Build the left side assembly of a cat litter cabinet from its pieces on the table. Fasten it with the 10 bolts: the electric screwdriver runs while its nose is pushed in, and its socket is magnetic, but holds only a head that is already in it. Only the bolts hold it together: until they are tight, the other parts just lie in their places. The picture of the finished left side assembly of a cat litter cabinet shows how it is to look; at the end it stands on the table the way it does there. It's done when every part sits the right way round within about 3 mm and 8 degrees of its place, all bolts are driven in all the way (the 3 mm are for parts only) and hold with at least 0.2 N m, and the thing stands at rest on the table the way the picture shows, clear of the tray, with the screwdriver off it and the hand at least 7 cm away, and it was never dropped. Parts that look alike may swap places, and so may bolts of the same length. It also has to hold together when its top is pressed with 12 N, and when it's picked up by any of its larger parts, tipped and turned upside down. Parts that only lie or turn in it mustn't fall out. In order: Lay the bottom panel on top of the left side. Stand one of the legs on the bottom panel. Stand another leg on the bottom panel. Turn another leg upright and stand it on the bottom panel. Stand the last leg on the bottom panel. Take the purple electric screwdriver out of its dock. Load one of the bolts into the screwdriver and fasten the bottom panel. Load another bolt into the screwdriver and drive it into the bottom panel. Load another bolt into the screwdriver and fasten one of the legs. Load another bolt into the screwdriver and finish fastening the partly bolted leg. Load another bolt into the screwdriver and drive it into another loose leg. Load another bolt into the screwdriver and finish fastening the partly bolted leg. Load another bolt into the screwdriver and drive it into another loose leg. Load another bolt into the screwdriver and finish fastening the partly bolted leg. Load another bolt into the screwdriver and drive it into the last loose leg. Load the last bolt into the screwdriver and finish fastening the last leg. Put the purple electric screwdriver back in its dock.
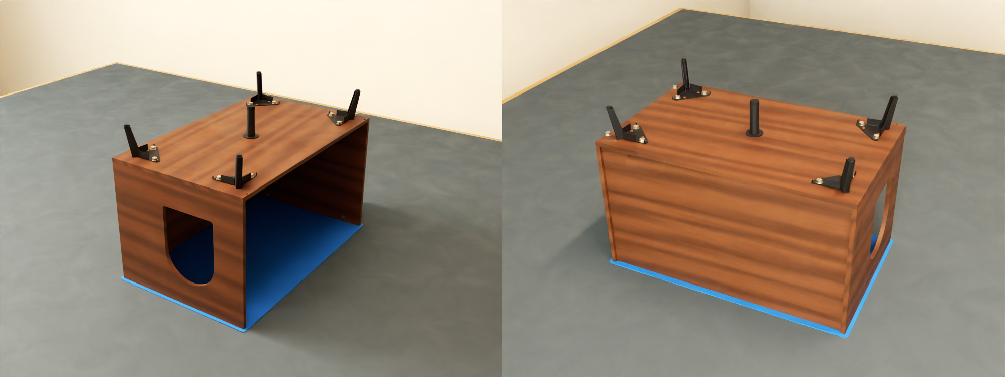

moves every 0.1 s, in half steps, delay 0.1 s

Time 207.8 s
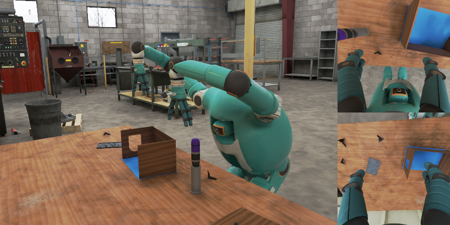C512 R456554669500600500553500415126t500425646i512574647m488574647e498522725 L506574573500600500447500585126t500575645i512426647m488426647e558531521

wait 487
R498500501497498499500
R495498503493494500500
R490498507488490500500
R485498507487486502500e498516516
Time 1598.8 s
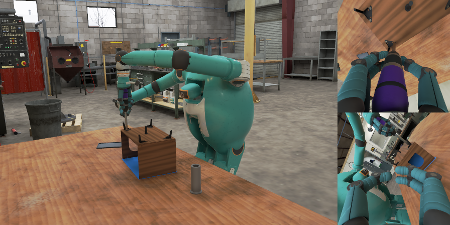C512 R436584693537500407446582478006t500488629i512511631m488511630e474563787 L441566624497600504481503402021t500519644i512480646m488483646e511511591

L498500504500548500500
L497500502500556500500
L498500501500524500500
L500500500500480500500
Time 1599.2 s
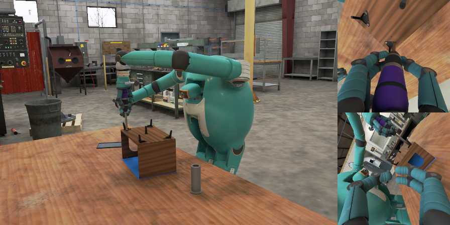C512 R436584693537500407446582478006t500488629i512511631m488511630e474563787 L441566624498600504456503410021t500519644i512480646m488483646e510512592

L501500497500468500500
hold
hold
hold
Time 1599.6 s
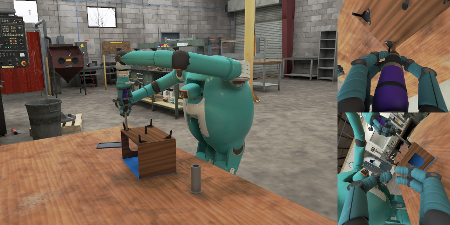C512 R436584693537500407446582478006t500488629i512511631m488511630e474563787 L441566624498600504468503405021t500519644i512480646m488483646e510512592

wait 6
L500500500498498501500
L500504500
L500506500500500500500
L500508500
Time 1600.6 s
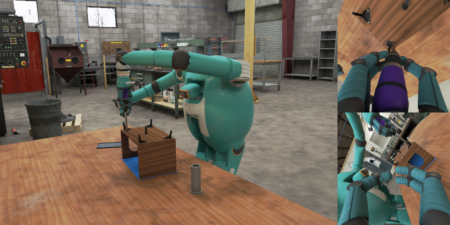C512 R436584693537500407446582478006t500488629i512511631m488511630e474563787 L441566624497600504469503405021t500519644i512480646m488483646e510512591

L500510500
hold
L500508500
L500508500
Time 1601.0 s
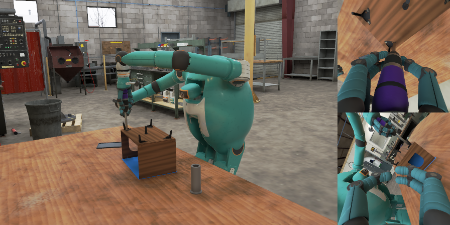C512 R437584693537500407446582478006t500488629i512511631m488511630e474563787 L441567624498600504469503405021t500519644i512480646m488483646e510512591

hold
hold
hold
hold
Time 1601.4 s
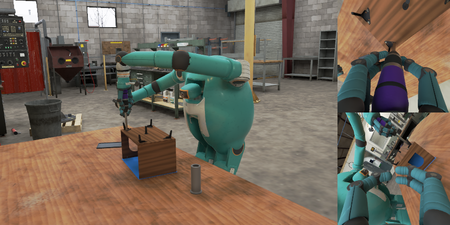C512 R437584693537500407446582478006t500488629i512511631m488511630e474563787 L441567624498600504469503405021t500519644i512480646m488483646e510512591

L500508500
L500510500
hold
hold
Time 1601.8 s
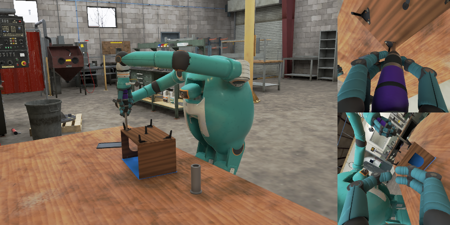C512 R437584693537500407446582478006t500488629i512511631m488511630e474563787 L441567624498600504469503405021t500519644i512480646m488483646e510512591

hold
L500510500
hold
hold
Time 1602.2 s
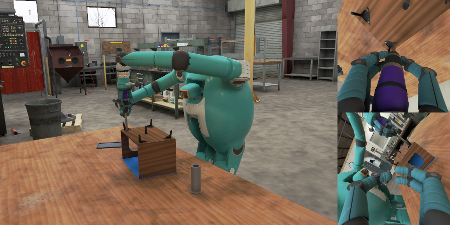C512 R437584693537500407446582478006t500488629i512511631m488511630e474563787 L441567624497600504469503405021t500519644i512481646m488483646e510512591

hold
L500510500
hold
hold
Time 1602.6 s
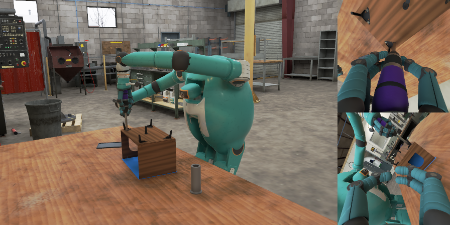C512 R437584693537500407446582478006t500488629i512511631m488511630e474563787 L441568624497600504469503405021t500519644i512481646m488483646e510512591

hold
L499510498
hold
L500510500
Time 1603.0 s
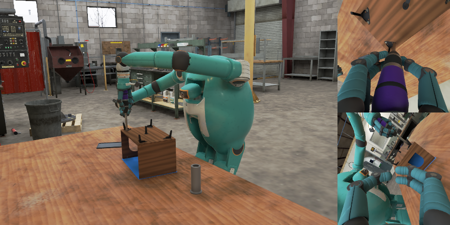C512 R437584693537500407446582478006t500488629i512511631m488511630e474563787 L441568624497600504469503405021t500519644i512480646m488483646e510512591

hold
L500510500
hold
hold
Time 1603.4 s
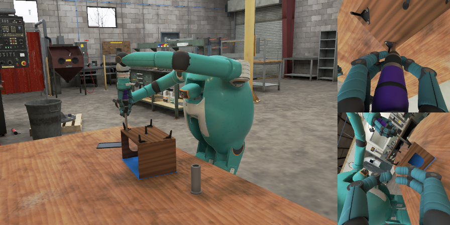C512 R437584693537500407446582478006t500488629i512511631m488511630e474563787 L441568624497600504469503405021t500519644i512480646m488483646e510512591

L500512500
hold
hold
hold
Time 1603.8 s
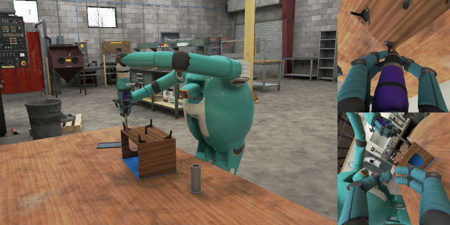C512 R437584693537500407446582478006t500488629i512511631m488511630e474563787 L441568624497600504469503405021t500519644i512481646m488483645e510513591

hold
hold
hold
hold
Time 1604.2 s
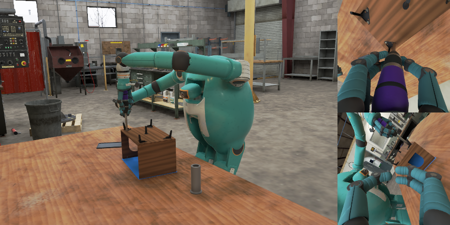C512 R437584693537500407446582478006t500488629i512511631m488511630e474563787 L441568624497600504469503405021t500519644i512481646m488483645e510513591

hold
Lt500471485
hold
L500512500
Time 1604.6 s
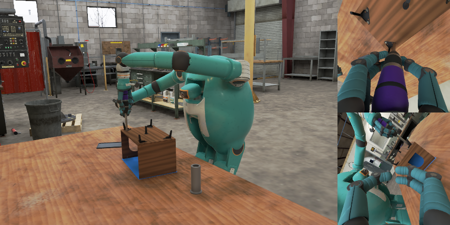C512 R437584693537500407446582478006t500488629i512511631m488511630e474563787 L441568624497600504469503405021t500519644i512481646m488483645e510513591

hold
hold
hold
hold
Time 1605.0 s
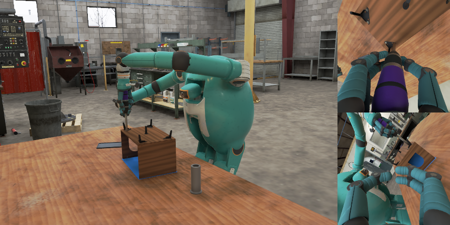C512 R437584693537500407446582478006t500488629i512511631m488511630e474563787 L441568624497600504469503405021t500519644i512480646m488483645e510513591

hold
hold
hold
hold
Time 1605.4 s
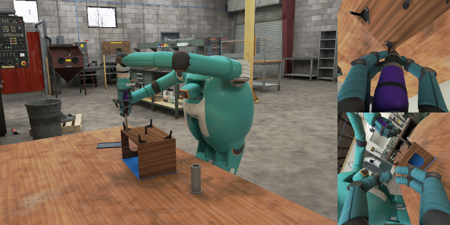C512 R437584693537500407446582478006t500488629i512511631m488511630e474563787 L441568624497600504469503405021t500519644i512480646m488483645e510513591

hold
hold
hold
hold
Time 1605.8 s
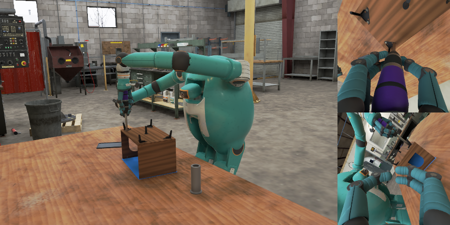C512 R437584693537500407446582478006t500488629i512511631m488511630e474563787 L441568624497600504469503405021t500519644i512480646m488483645e510513591

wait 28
L499508498
L499498498
L500486500
L498476501
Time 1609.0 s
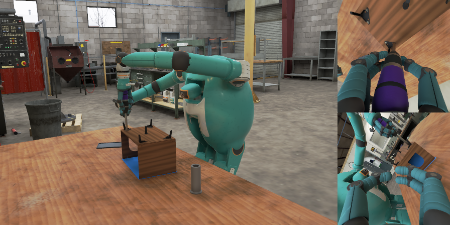C512 R437584693537500407446582478006t500488629i512511631m488511630e474563787 L441568624498600504468503405021t500519644i512480646m488483645e510512591

L498460501
L500442500
L506442494500502500500
L519458478500504500500
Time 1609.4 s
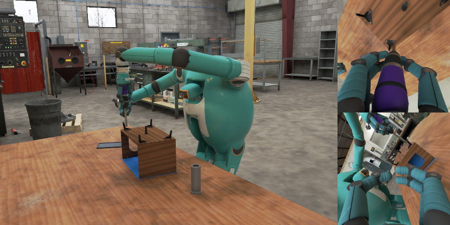C512 R436584693537500407446581478006t500488629i512511631m488511630e474563787 L441560624497600504468503405021t500520644i512480646m488483646e511509593

L534480461500508500500
L550492441500514500500
L560496428500518500500
L566500421500518500500
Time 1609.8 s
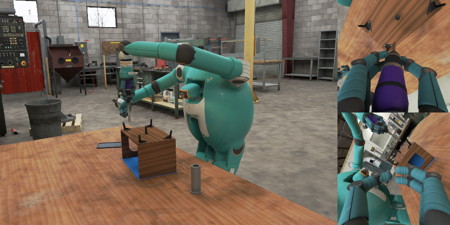C512 R436584693537500407446582478006t500488629i512511631m488511630e474563787 L447554616497600504462502407021t500519644i512480646m488483646e517505583

L570502421501518497500
L570502421501520497500
L568502420499520498500
L566500421500520500500
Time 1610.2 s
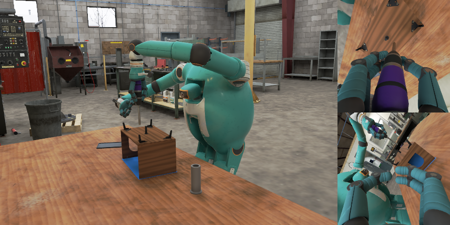C512 R436584693537500407446582478006t500488629i512511631m488511630e474563787 L462554599498600504450502414021t500519644i512480646m488483646e531505567

L566496421502518499500
L568496420501518497500
L569496422499520498500
L569496422500520500500
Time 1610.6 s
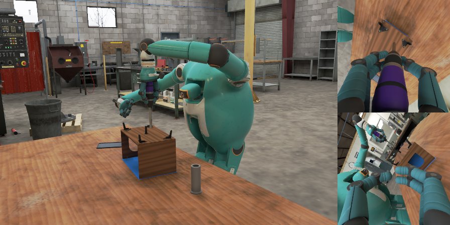C512 R436584693537500407446582478006t500488629i512511631m488511630e474563787 L476554582498600504438502421021t500519644i512480646m488483646e547507555

L572498420500518500500
L570500424500518500500
L566500426500518500500
L566500426501518497500
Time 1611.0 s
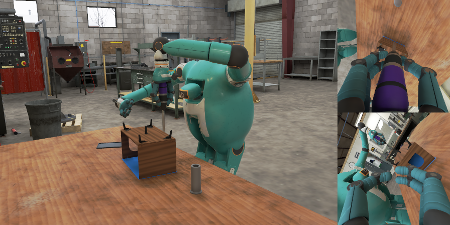C512 R436584693537500407446582478006t500488629i512511631m488511630e474563787 L492554565498600504427502431021t500519644i512480646m488483646e565508549

L567502423501520497500
L565506424500518500500
L563514428500516500500
L553526442500512500500
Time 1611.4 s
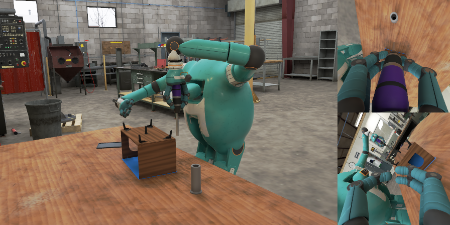C512 R436584693537500407446582478006t500488629i512511631m488511630e474563787 L506555549499600505419502442021t500519644i512480646m488483646e580509546

L540536455
L531546463499504498500
L525552469
L524554475
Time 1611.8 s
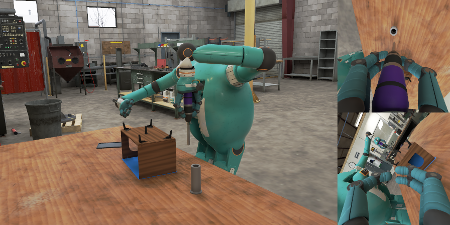C512 R436584693537500407446582478006t500488629i512511631m488511630e474563787 L515562538500600505415503447021t500519644i512480646m488483646e589512546

L522552479
L519544481e516504502
L512532485
L506514491
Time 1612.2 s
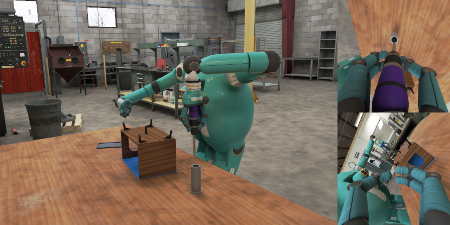C512 R436584693537500407446582478006t500488629i512511631m488511630e474563787 L520574533500600505415503448021t500519644i512480646m488483646e593514546

L502506499
hold
hold
hold
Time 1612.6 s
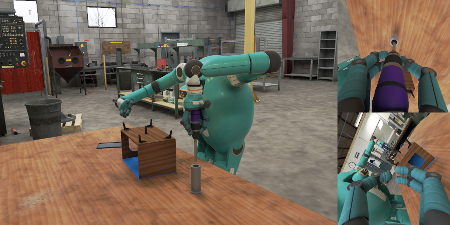C512 R436584693537500407446582478006t500488629i512511631m488511630e475563787 L521576532500600505415503447021t500519644i512481646m488483646e593514546

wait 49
L500506500
L501518502
L501532502
L501542502
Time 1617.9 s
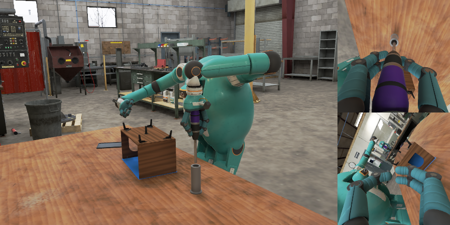C512 R436584693537500407446582478006t500488629i512511631m488511630e475563787 L521578532500600505415503447021t500519644i512481646m488483646e594515546

L499548503
L498552504
L498552501499500503500
L502552499
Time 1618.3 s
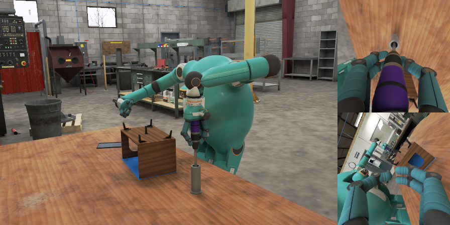C512 R436584693537500407446582478006t500488629i512511631m488511630e475563787 L520588533500600505415503447021t500519644i512481646m488483646e593518545

L503552501500500500500
L501550502
L500540500
L500526500
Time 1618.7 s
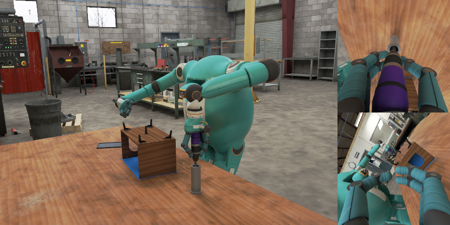C512 R436584693537500407446582478006t500488629i512511631m488511630e475563787 L521600533500600505415502448020t500519644i512481646m488483646e592522545

L500516500
L500512500
L500510500
L500508500
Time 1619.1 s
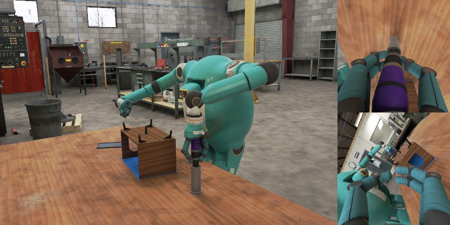C512 R436584693537500407446582478006t500488629i512511631m488511630e475563787 L521605533500600505415502447020t500519644i512481646m488483646e591524544

L500504500e497496499
L500502500
hold
hold
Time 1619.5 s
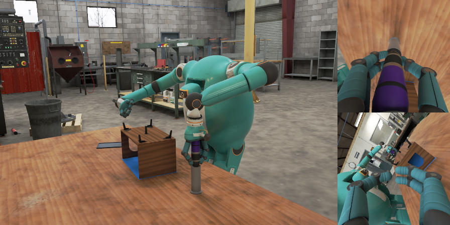C512 R437584693538500407446582478006t500488629i512511631m488511630e474563787 L521606532500600505415502447020t500519644i512480646m488483646e590524544

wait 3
Lt500483493i500515495m500511496
Lt500498500i500502500m500501500
Lt500501500i500499500m500499500
L499498503t500502500i500498500m500498500
Lt500503499i500497499m500497499
Lt500507500i500493500m500491500
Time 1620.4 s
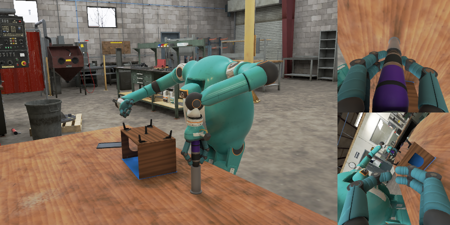C512 R436584693537500407446582478006t500488629i512511631m488511630e475563787 L521606533500600505415502447026t500523645i512478647m488481646e591524544

Lt500513500i500488500m500486500
Lt500510501i500491501
Lt500505500i500495500
Lt500501500
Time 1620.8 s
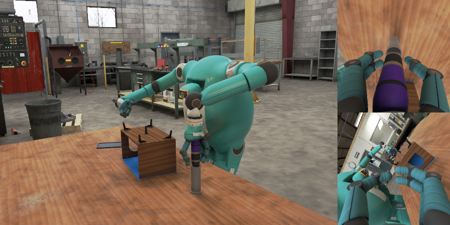C512 R436584693537500407446582478006t500488629i512511631m488511630e474563787 L521606533500600505415502447049t500534645i512468647m488468646e591524544

Lt500505500i500495500m500494501
hold
hold
Li500498500
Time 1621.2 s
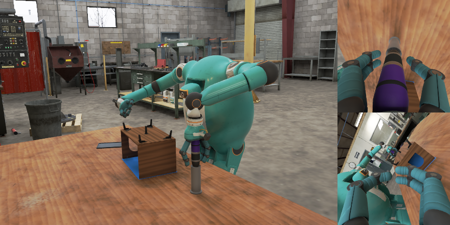C512 R436584693537500407446582478006t500488629i512511631m488511630e474563787 L521606533500600505415502447058t500538645i512464647m488463647e591524544

L500492500
L499476498i500499500
L497458499
L500440500
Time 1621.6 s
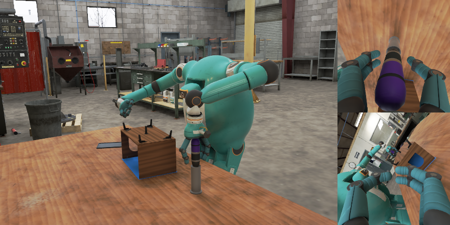C512 R436584693537500407446582478006t500488629i512511631m488511630e474563787 L521603533499600505415502447059t500539645i512463647m488462647e591523544

L500428500
L500426500
L500428500
L499426498
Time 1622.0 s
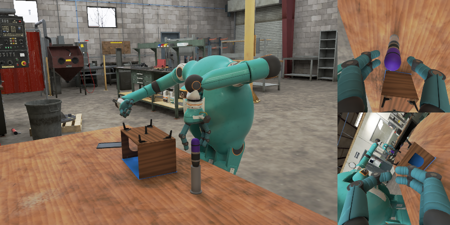C512 R436584693537500407446582478006t500488629i512511631m488511630e475563787 L521588533499600505415502447060t500539645i512462647m488462647e593518545

L499432498
L500446500
L503466501
L502484499
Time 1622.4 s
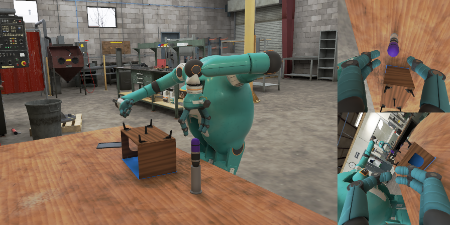C512 R436584693537500407446582478006t500488629i512511631m488511630e474563787 L521575532499600505415502448060t500539645i512462647m488462647e594514546

L500496500
hold
hold
hold
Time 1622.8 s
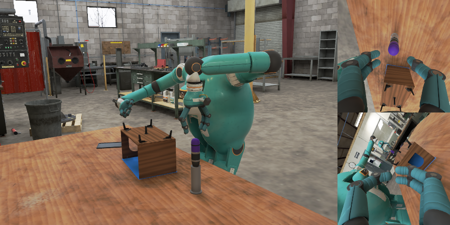C512 R436584693537500407446582478006t500488629i512511631m488511630e474563787 L521574533500600505415502447060t500539645i512462647m488462647e594514546

hold
hold
hold
hold
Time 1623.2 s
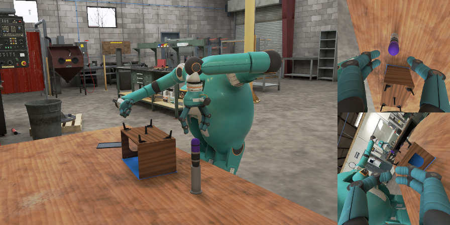C512 R436584693537500407446582478006t500488629i512511631m488511630e474563787 L521574533500600505415502447060t500539645i512462647m488462647e594514546

done
